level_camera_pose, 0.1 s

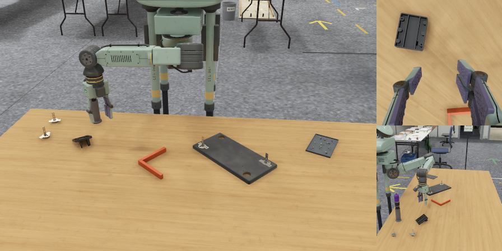R -356 656 1230, 0 100 0, 78 0 63, 60. Base. Camera 788, 0 50 87, 100 1 0
R411664558500600500578500563060 B500500500

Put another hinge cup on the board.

R400664566500600500578500563060
